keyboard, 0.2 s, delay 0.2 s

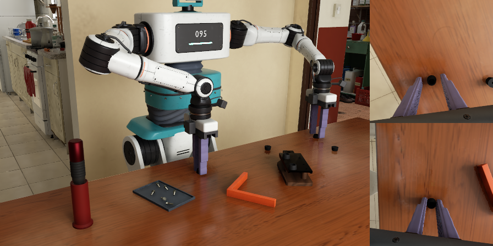R 46 465 1060, 1 100 1, 45 0 -89, 22. L 522 460 1398, 1 100 0, 29 0 -96, 44. Base. Camera 480, 0 29 96, 100 0 0

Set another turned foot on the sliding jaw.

R> d22 r24 s3 q5 x6
